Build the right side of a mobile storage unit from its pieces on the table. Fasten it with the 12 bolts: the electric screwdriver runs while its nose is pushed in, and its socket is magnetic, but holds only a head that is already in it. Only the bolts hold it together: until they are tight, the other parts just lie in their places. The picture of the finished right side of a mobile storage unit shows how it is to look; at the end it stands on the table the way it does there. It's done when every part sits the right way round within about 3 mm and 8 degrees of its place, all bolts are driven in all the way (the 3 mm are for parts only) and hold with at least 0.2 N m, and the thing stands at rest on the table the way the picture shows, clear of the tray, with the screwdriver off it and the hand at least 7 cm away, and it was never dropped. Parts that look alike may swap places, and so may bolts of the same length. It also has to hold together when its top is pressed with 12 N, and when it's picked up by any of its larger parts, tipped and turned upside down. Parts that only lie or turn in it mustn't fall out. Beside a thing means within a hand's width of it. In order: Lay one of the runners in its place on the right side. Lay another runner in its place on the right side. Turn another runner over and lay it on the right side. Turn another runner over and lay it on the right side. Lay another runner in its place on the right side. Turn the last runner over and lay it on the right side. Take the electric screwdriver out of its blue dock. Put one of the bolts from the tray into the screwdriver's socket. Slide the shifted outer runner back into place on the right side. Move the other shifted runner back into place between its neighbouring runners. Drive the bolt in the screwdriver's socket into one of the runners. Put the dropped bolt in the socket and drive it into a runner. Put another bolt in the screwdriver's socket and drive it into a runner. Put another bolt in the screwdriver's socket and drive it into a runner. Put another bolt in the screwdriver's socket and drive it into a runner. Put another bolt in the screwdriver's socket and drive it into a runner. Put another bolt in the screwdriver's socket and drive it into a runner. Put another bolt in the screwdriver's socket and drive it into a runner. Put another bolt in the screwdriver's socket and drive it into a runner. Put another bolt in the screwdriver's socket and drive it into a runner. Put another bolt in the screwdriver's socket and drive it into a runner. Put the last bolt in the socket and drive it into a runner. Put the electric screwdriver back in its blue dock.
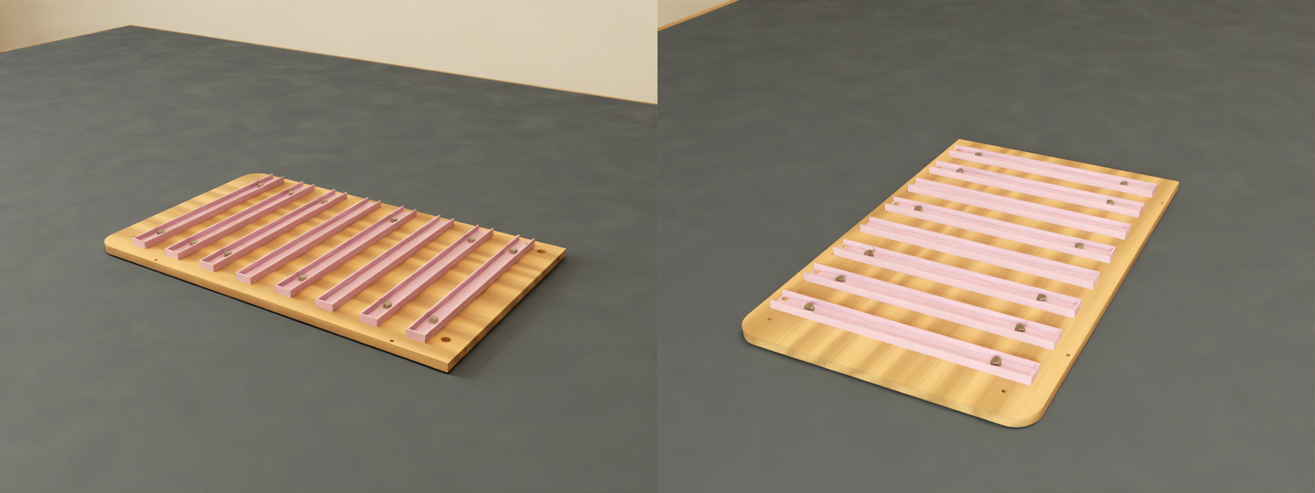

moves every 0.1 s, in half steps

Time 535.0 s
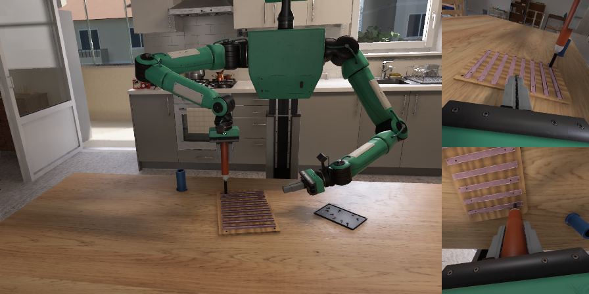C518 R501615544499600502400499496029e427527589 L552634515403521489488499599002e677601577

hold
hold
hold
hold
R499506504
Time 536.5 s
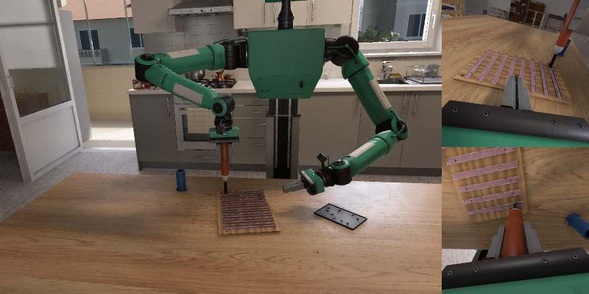C518 R501615545499600502400499496029e427527589 L552634515403521489488499599002e677601577

hold
hold
hold
hold
hold
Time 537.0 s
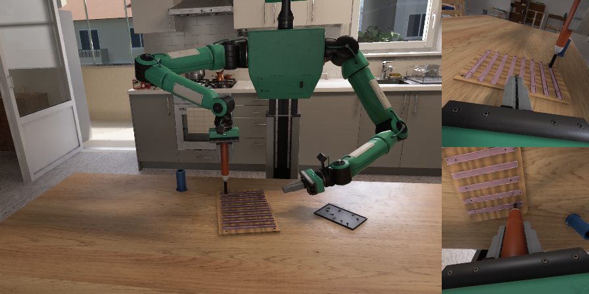C518 R501615545499600502400500496029e427527589 L552634515403521489488499599002e677601577

hold
hold
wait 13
R507500503499500506500
R517494503498500514500e524492461
R531498503500500522500 Le496502501
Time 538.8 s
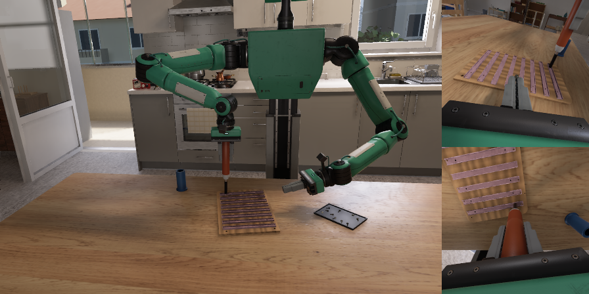C518 R502614545495600501400495496029e429526586 L552634515403521488488499599002e677601577

R539502503499500531500
R545506504500500535500
R545508504498500535500
R541510505498500533500
R535510504499500527500
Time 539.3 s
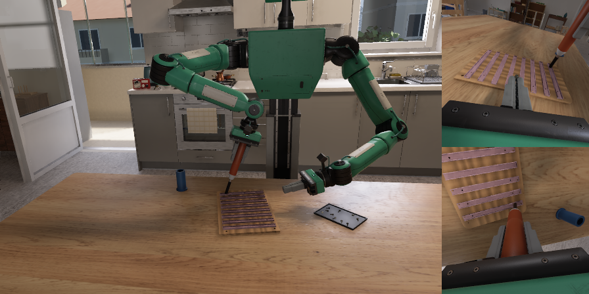C518 R513616545465594500406465497029e449527563 L552634515403521489488499599002e677601578

R527508503500500520500 L500498502
R519502503500502512500
R513488502
R508472501500500498500
R510448496500500490500
